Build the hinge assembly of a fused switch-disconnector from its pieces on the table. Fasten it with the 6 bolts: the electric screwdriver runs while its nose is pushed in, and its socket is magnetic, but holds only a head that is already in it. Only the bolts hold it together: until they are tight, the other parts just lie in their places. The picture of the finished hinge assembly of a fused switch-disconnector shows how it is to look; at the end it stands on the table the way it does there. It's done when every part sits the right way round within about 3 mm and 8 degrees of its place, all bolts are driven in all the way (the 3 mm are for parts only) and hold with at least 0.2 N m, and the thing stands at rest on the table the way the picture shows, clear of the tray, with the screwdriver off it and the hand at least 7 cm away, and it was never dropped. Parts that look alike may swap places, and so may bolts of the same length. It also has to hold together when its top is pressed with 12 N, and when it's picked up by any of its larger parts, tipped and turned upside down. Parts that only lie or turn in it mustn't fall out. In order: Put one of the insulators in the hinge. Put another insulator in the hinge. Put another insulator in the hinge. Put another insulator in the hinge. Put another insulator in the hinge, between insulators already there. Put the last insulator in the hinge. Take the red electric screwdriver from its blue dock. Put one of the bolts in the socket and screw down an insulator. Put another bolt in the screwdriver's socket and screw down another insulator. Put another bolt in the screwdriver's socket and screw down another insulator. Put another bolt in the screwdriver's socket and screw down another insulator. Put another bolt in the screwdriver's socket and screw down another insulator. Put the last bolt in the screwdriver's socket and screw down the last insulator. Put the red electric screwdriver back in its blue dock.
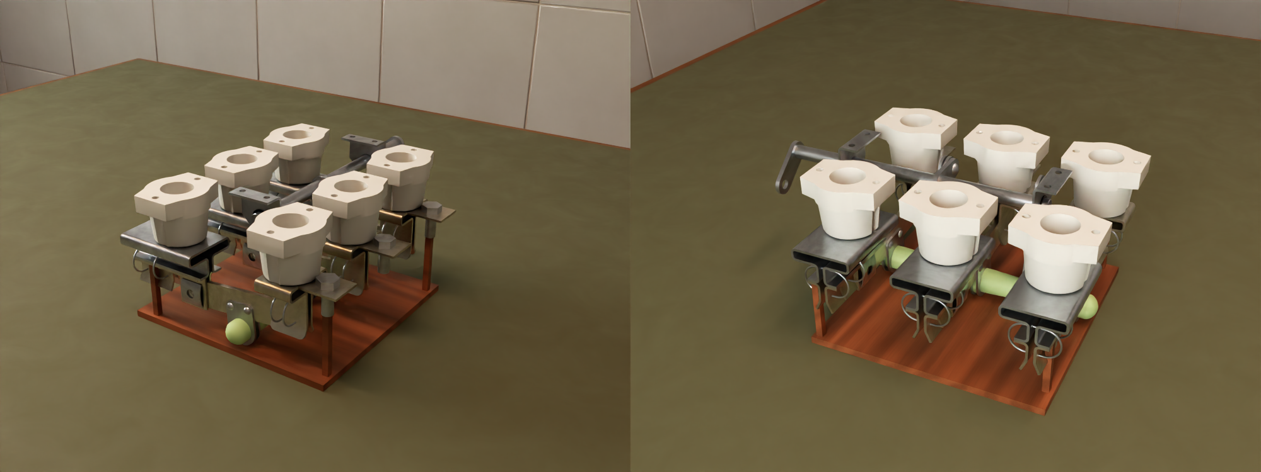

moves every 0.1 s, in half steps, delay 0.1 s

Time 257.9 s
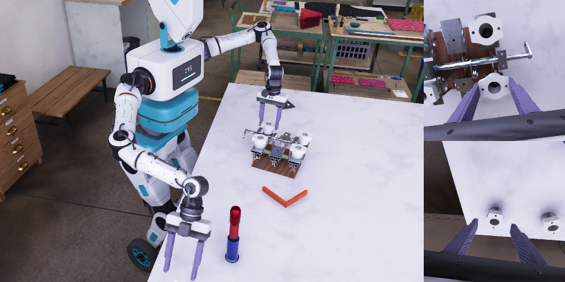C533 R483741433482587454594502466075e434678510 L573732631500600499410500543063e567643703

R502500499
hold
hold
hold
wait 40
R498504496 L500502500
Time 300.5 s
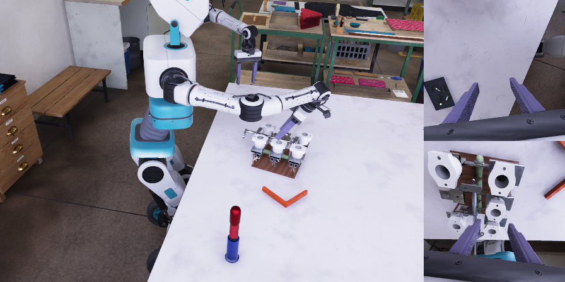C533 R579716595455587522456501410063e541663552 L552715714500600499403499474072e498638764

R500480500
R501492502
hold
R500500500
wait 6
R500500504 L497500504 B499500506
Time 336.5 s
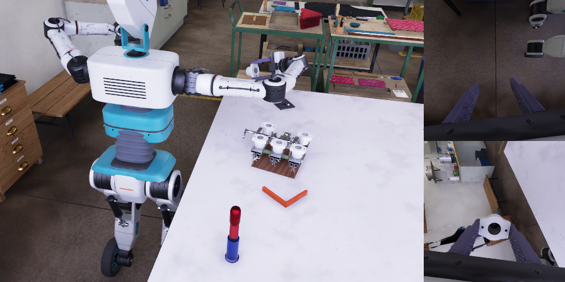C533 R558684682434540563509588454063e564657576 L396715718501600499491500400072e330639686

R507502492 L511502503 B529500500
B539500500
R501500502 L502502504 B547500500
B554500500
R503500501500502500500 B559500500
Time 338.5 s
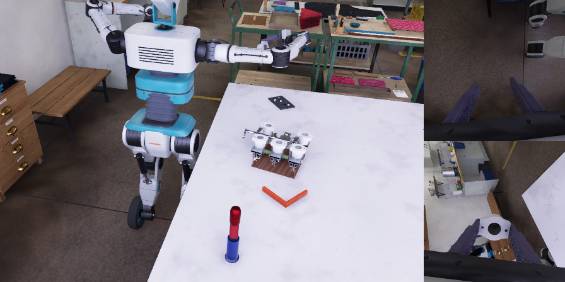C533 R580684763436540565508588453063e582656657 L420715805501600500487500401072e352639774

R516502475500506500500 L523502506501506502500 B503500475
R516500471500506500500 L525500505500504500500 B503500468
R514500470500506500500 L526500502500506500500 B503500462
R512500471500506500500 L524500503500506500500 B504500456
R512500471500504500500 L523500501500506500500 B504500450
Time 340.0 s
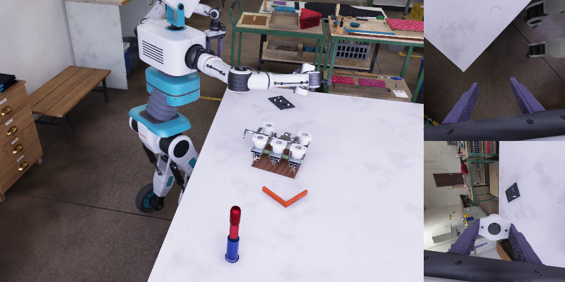C533 R600684649502540591472588462063e525651578 L519715794500600499420499440072e449637816

R499500494 L505500497 B507500417
B506500417
B506499418
B506499419
R501502502 L498500501 B507500421
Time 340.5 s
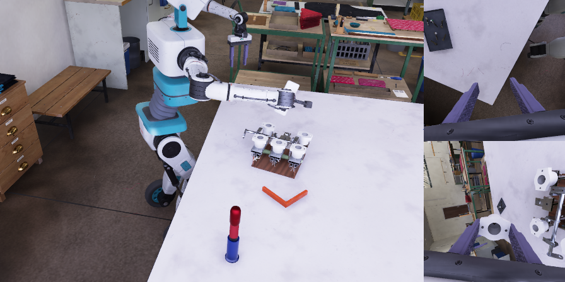C533 R583684606531540586461588473063e489651563 L552715769500600499405500468072e491637811

R504500507 L496500505 B506500423
R506498511500498500500 L496500509500498500500 B506500426
R507500510 L496500509 B505499430
R512500510500498500500 L494500510500498500500 B505499434
R514500513500496500500 L493500513500496500500 B505500438
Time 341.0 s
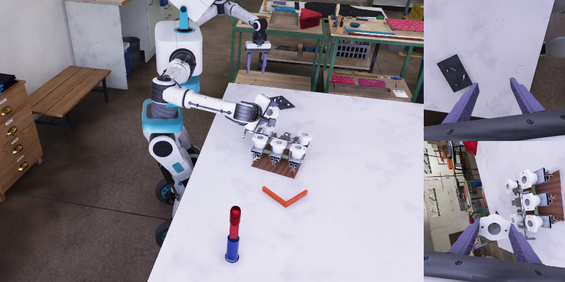C533 R559684576553540575455588484063e457652558 L571715742499600500400499494072e524637799

R515500515500496500500 L494500514 B505500443
R517500516500496500500 L494500519500496500500 B504500448
R519500515500494500500 L494500519500494500500 B503500454
R519498515 L492500520 B503500460
R523498517500496500500 L493500522500496500500 B503500467
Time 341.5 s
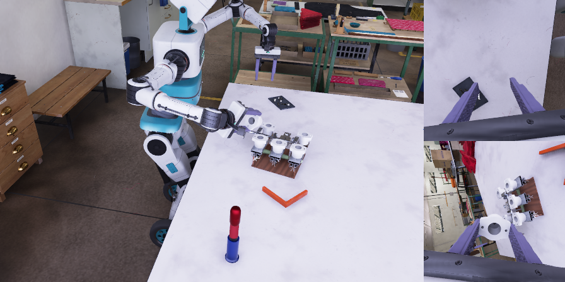C533 R543684562563540566453588491063e438653559 L579715724499600500400499509072e543638789

R525500518500494500500 L494500523500494500500 B502500473
R527500517500494500500 L494500523500494500500 B502500479
R526498516500494500500 L495500525500494500500 B501500486
R527500517500494500500 L495500525500494500500 B501500493
R527500517500494500500 L493500526500494500500
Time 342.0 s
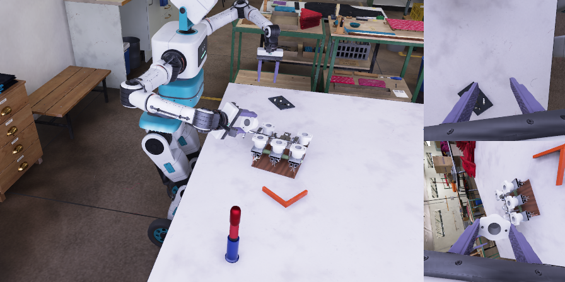C533 R542684561564541566453588491063e436656558 L580715722500600500401500511072e548638788

R524498515500496500500 L493500522500494500500
R516498509 L496500514
R507500505501498497500 L497500508500498500500
hold
R500500500500500500500
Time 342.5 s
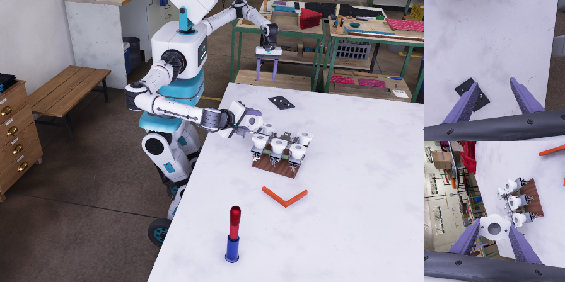C533 R545684563562540567454588490063e440657556 L580715726500600500400500508072e546639792

L500500500
hold
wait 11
R505500502
R514502506500502504500
R529504512499504512500
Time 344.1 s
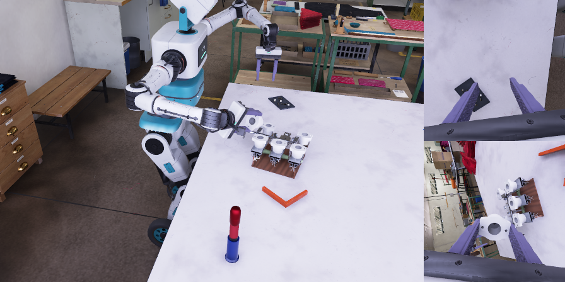C533 R546684564562540567453588490063e441657556 L579715726500600500400500508072e546639792

R547508520496506518500
R563514530494508523500
R576518537495512530500
R581520541494516532500
R582520545491518534500
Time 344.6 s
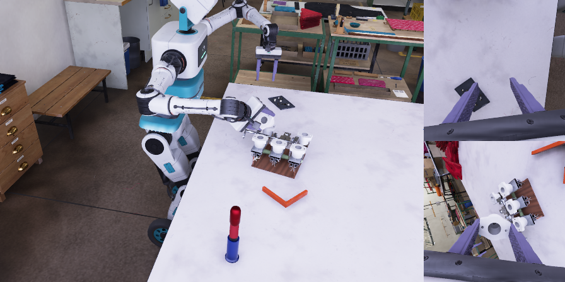C533 R562688571556557561434575491063e458663554 L580715726500600500400500508072e546639792

R578522549492518536500
R574526554490520537500
R569532558487524536500
R561534560487526536500e600486526
R553536562486528537500
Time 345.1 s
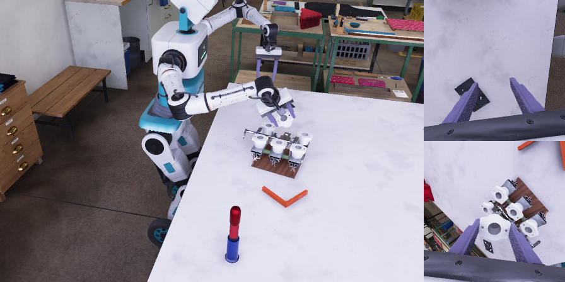C533 R582695586542579544412547500063e487664558 L580715726500600500400500508072e546639792

R544538567483530536500
R536544572483530536500
R525546573482532534500
R516550573479532534500
R508550575477532530500e578486570
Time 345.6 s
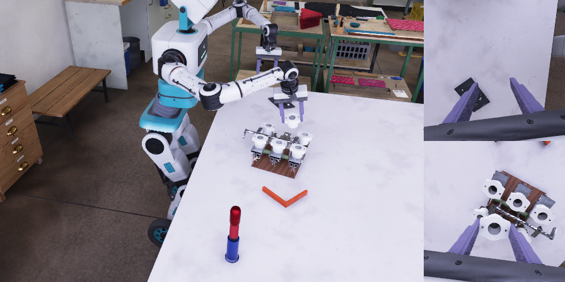C533 R592706605520596520404516522063e513660573 L580715726500600500400500508072e546639792

R501550570478530527500 Le498504501
R494550557482526521500e552502561
R493552542487518514500
R496550527492510506500
R496554514496506505500
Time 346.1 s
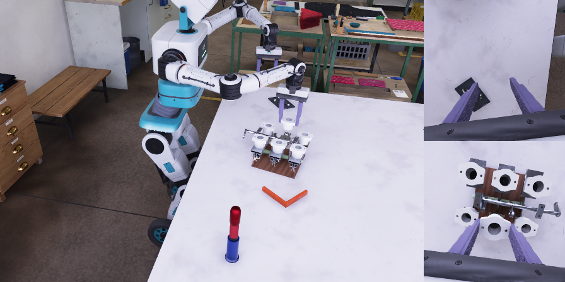C533 R592720621502600500409502542063e525662588 L580715726500600500400500508072e546638792

R498546505
R498534501
R498522501
R500512500
hold
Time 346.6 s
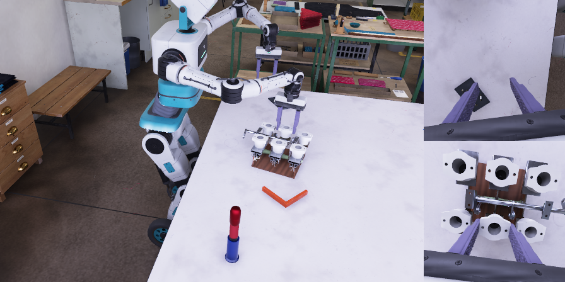C533 R592730622501600499410501544063e525666588 L579715726500600500400500508072e546638792

hold
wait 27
R500502500
R503504501502500499500
R503508501
R503508501
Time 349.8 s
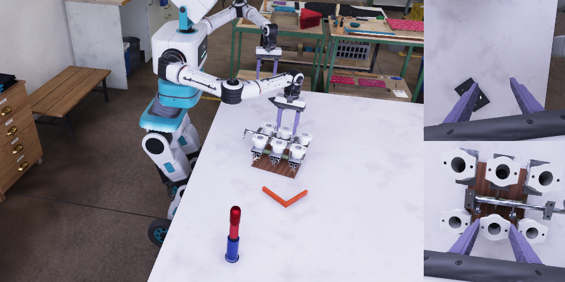C533 R592731622501600500410501544063e525667588 L580715726500600500400500508072e546638792

hold
R501502502
R498502501
hold
R497500499
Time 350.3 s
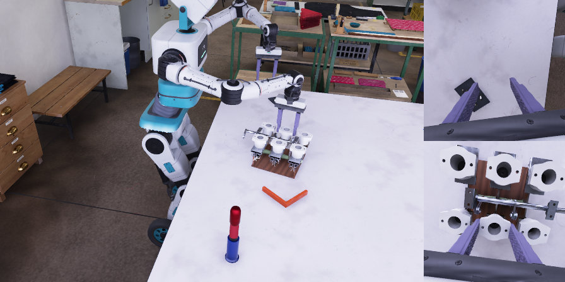C533 R592733623501600500410501544063e525667589 L580715726500600500400500508072e546638792

R499500498
hold
R502504499
hold
R500504500
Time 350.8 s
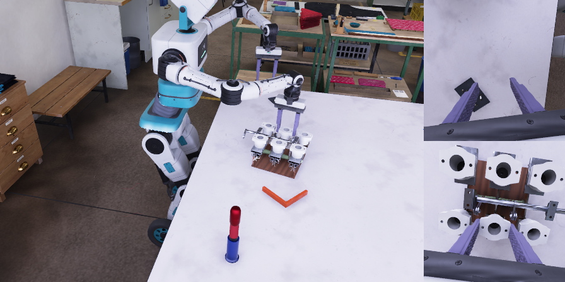C533 R592733623501600500410501544063e525667589 L579715726500600500400500508072e546638792

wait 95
R500504500500500500514
R500504500500500500509
hold
hold
hold
hold
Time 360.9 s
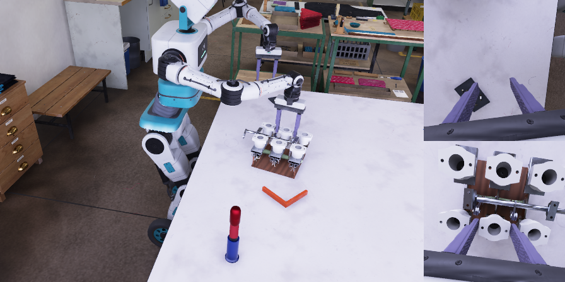C533 R592733623501600500410501544072e525668589 L580715726500600500400500508072e546638792

R500498500
R500494500
R500486500
R500474500
R500462500
R498448496e500470496
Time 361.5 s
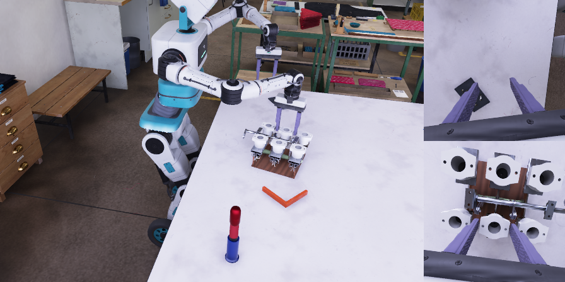C533 R592729623501600500410501544072e525665588 L580715726500600500400500508072e546638792

R494438489500498500500
R486438473497494499500
R478448458496490497503
R466468436494486497500
R458484420491482496500
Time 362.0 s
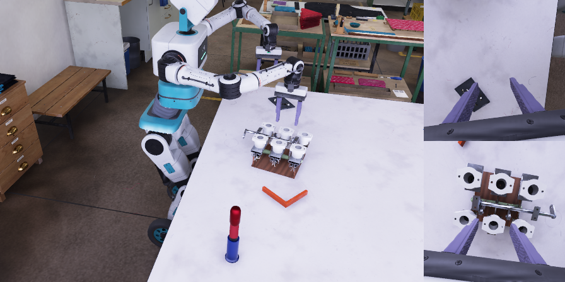C533 R588714615504600498408504539072e520658581 L580715726500600500400500508072e546639792

R455492411490480494500e438492438
R455494406490480494497
R455494406489482497500
R455496406487482498493
R455496406487480498500
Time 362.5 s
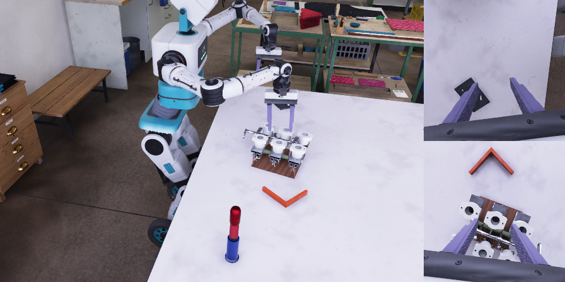C533 R576712590510599489403512520075e501658565 L579715726500600500400500508072e546640792

R453496407489480497500e428496461
R453494407489482497500
R453494407487482498500
R453496407486482499500
R456494408487482498503
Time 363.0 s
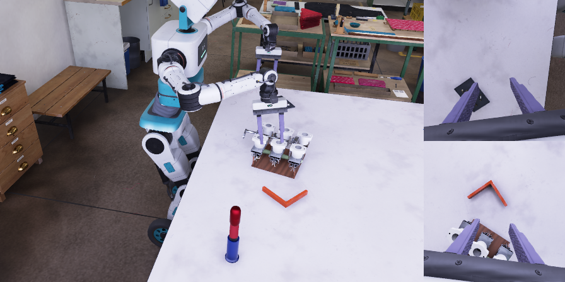C533 R563711565516597481401517500068e480658556 L579715726499600500400500508072e546638792

R456494408487482498500
R453496407486482499500
R453496407486482499500
R453494407486482499495
R454494409484482499500
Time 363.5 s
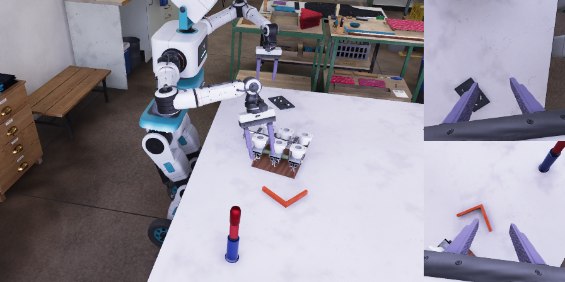C533 R551710539523593472403518481071e461659554 L580715726500600500400500508072e546638792

R454494409484482499500
R455492406484482499505
R455492406486482499500e454508506
R453492407485484501500
R453492407485484501500
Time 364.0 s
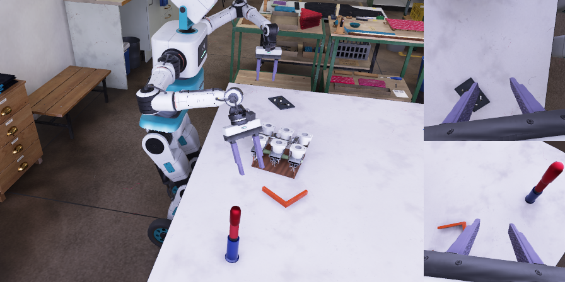C533 R538708513529589464409515462066e447661555 L579715726500600500400500508072e546639792

R454492409484484499500
R452494410482484500500e470506507
R451492408483484502500
R454492409483484502500
R457492419485486501500
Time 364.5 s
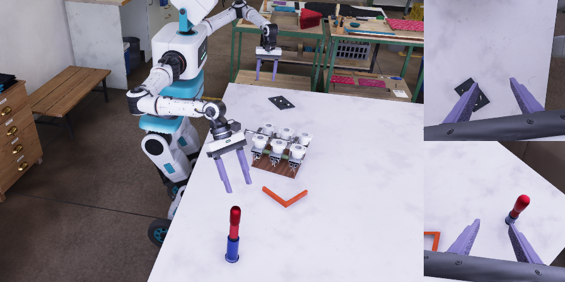C533 R525706488534583457416507447066e440661556 L580715726500600500400500508072e546640792

R464496431487488500500
R477496451489492501500
R485498472492496502500
R493498488
hold
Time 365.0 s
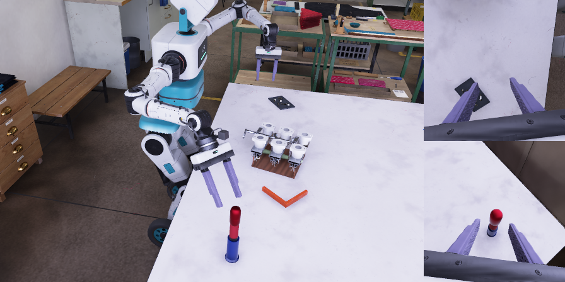C533 R518705474537580452421501439066e439661557 L580715726500600500400500508072e546640792

R500500500500500500500
hold
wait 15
R503504496
R505508493
R510518488
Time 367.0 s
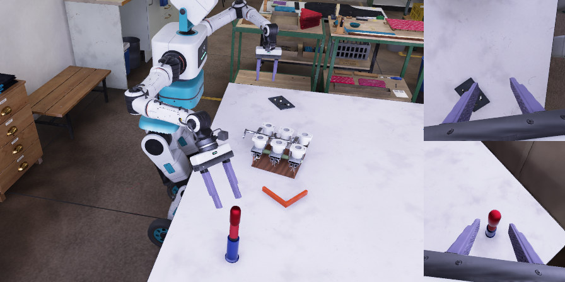C533 R519706473537580452421501439066e440661556 L580715726500600500400500508072e546640792

R516528483
R519536476
R520540474
R520540474
R519538476499500498500
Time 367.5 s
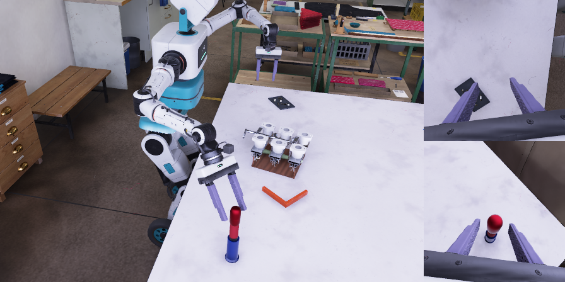C533 R524715467537580452421501439066e449662554 L580715726500600500400500508072e546640792

R517532482
R511522487
R504512491
R503504496
hold
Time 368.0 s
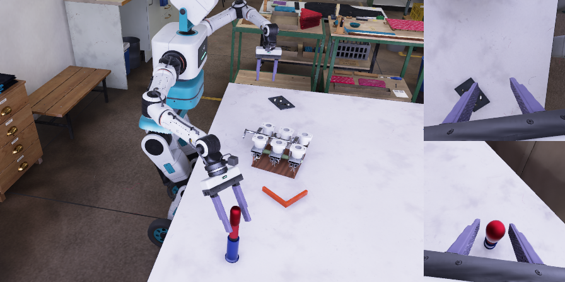C533 R526721464538579452421501439066e454664554 L580715726500600500400500508072e546640792

hold
R500498500500500500460
R500498500500500500460
R500500500500500500460
hold
R500500500500500500460
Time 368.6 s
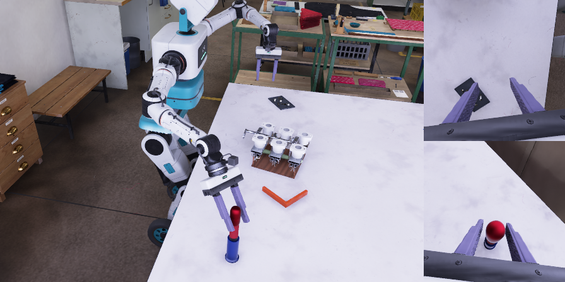C533 R526720464538579452421501439034e454664554 L580715726500600500400500508072e546640792

R500500500500500500466
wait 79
R500494500 L504506503500496500500
R500486500 L511514508500490500474
R501466502 L522528516500480500500
R499446503 L534544522500470500460
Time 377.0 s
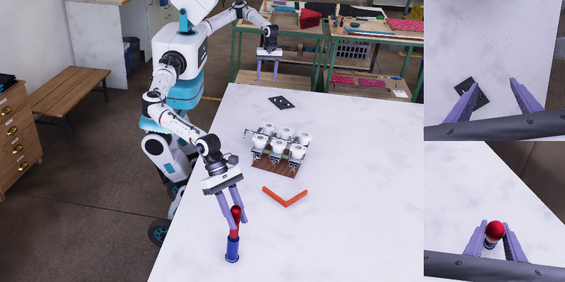C533 R527717464538579452421501439034e454663554 L582718727500600500400500500072e546641792

R499428503 L546560528500460500460
R500418500 L554570533500452500460
R502420499 L557574535501450497460
R502428499 L559574534501450497477
R500444500 L561574534501450497500
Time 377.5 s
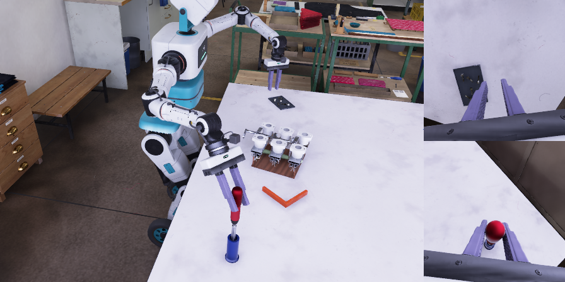C533 R526697464538579453421501439034e457661554 L596737736499600500410500457032e549650790

R500462500 L560574536501448497500e517530480
R500480500 L554570535499452498500
L549560528499458498500
L537546523501468497500
R500498500 L524530515501478497500
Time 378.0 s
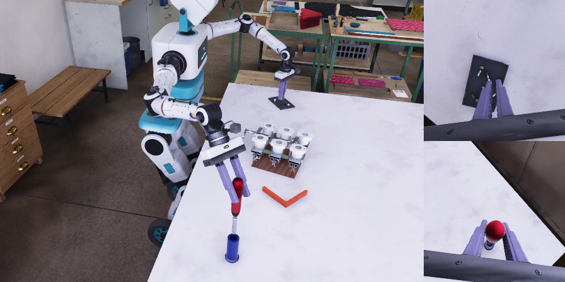C533 R526692464538579452421501439034e458660554 L610754744500600500435500424009e554659784

L513516507501488497500
L505506502
hold
hold
hold
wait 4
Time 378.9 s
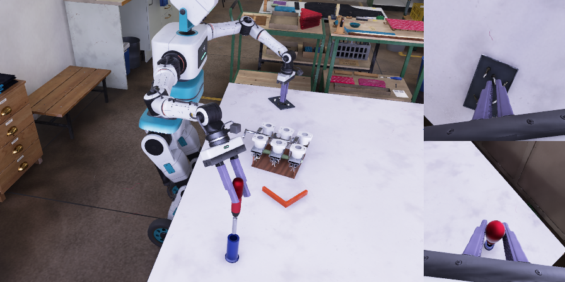C533 R526693464538579452421501439034e458660554 L612756745501600501439501421009e554660784

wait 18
L500502500
L500510500
L500516500498500501500
L498522501
L497524499
L500520500
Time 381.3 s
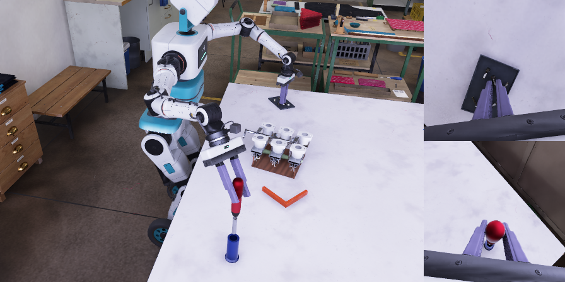C533 R526692464538579452421501439034e458660554 L611761745500600500439500421009e555662783

L500512500
hold
hold
L498508501500500500491
hold
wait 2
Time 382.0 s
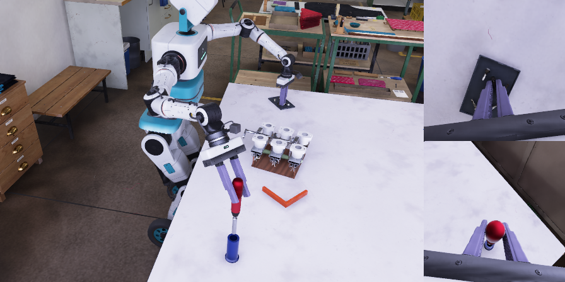C533 R526693464538579452421501439034e458660554 L611762745501600500439500421005e555663783

hold
hold
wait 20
R503498505 L499506503
R507498517500496500500 L501500502
R512496535500492500500 L501496502
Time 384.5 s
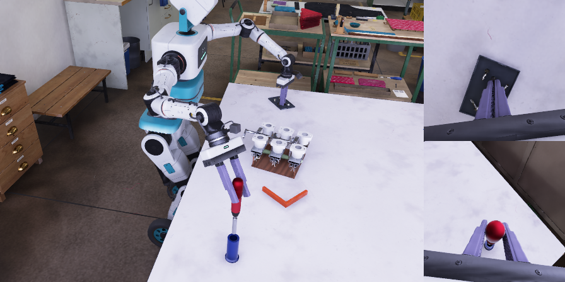C533 R527693465538579452421501439034e457661554 L611762745500600500439500421004e555663783

R521494557502486499500 L501490502
R528492578502482499500 L499482498
R533492596500480500500 L498478496497502499500
R535492606501478502500 L499476494495502498500
R535494606503476501500 L498476492495504498500
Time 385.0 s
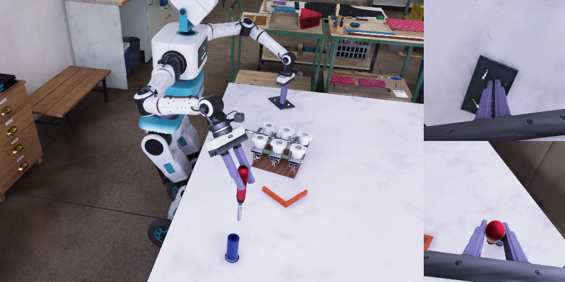C533 R534691484545579458431501428034e446661555 L611758744501600499438500422004e554660785

R536494603502476499500 L497476486492506497500
R535494604502476499500 L495478478487508498500
R535492604502476499500 L494480472484510495500
R535492604500476500500e496506502 L494486467481512494500
R536494603501476502500 L494488463478514493500e487500523
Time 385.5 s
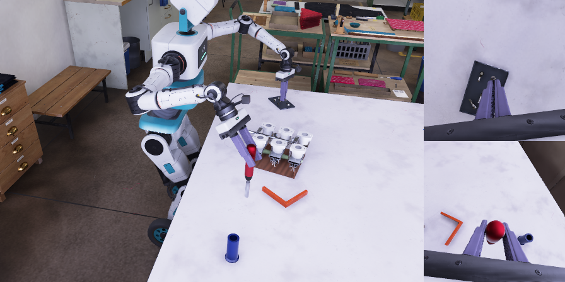C533 R543690512553579469448501414034e441661556 L610752738504599488432494427004e551660790

R536492603503476501500e508502498 L490490460476516492500
R535492604502476499500 L490490455475516491500e485506524
R532494603500476500500e516510496 L488494456476516492500
R533490605500476500500 L491488453473518492500e489512517
R533494605500476500500 L487494457474518493500
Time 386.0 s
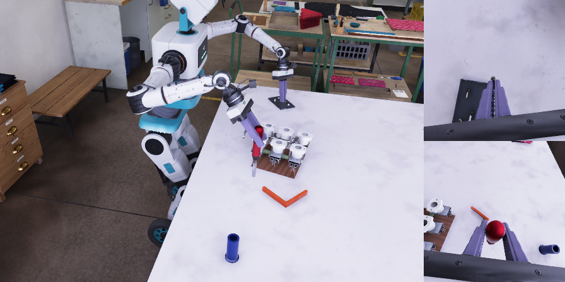C533 R552689540558580482469501405034e444661555 L608749727508593465421484440004e547663795

R534490602502478499500 L490486455473516492500
R534494602502478499500 L488492456476516492500
R534494602500476500500 L488490456475518491500
R533494605500476500500 L488488456473518492500
R534492607500476500500e553490497 L487488457473516492500
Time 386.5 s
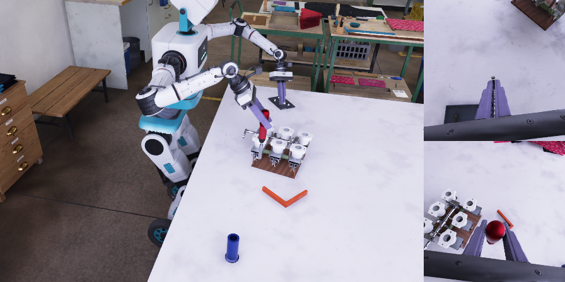C533 R562687568561579495490501401034e455661554 L605746714507582443411479459004e545668798

R533492605500476500500 L487488457475516491500
R532492603502478499500e562488501 L487488457475516491500
R532494603502478499500 L487490457474518493500e498540496
R535492604500476500500e571488510 L489486458473518492500
R535492604500476500500 L487488459475516491500
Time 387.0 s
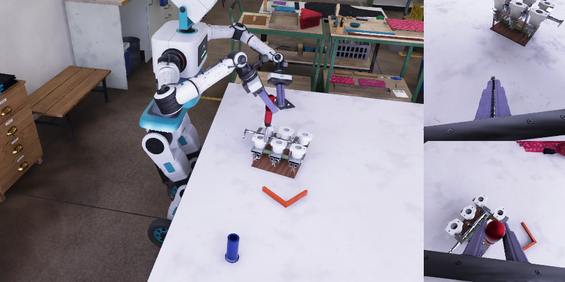C533 R571686597560579508512502401034e474659555 L601743703502565424405478479004e544677798

R532488603501478497500 L486484460475516491500
R530496604502478499500 L482486457473518492500
R533496600500476500500 L487486457473518492500
R531494601500476500500e576486532 L486488460476516492500
R532492603500478500500 L484488461476516492500
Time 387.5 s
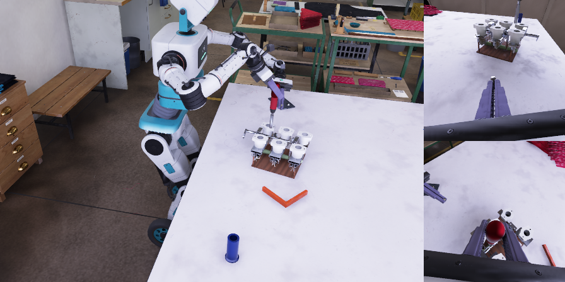C533 R580684625557580521533501406034e495655562 L598739691493545411401484500004e545687792

R532492603502478499500 L484486461475516491500
R532494603502476499500 L485488463475516491500
R529490602502476499500e566488551 L486486465477516492500
R527490603500478500500 L488486468478514493500
R528492600499478498500 L490486472482512496500
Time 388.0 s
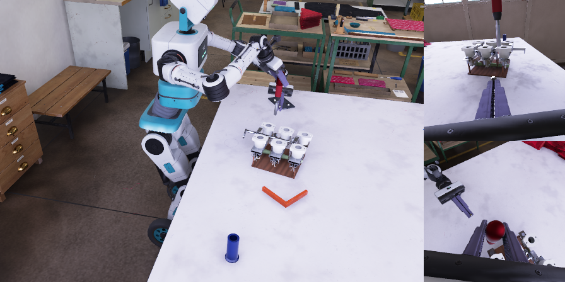C533 R589683653550580533553502415034e514652576 L593735681481525405402494518004e546696782

R526494597501478497500 L491486478486510496500
R523492587502480499500 L492486481489508497500
R519492571502484499500e535492549 L493486488491506496500
R515494549501490497500 L496486493494504497500
R507496526499494498500 L497488495
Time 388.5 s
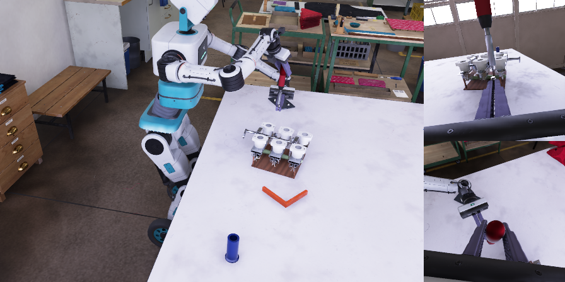C533 R596682677544580542567502426034e526651590 L591732676475515404403501526004e548698777

R502498508500498500500 L498490496
L499492498
L500494500
L500496500
hold
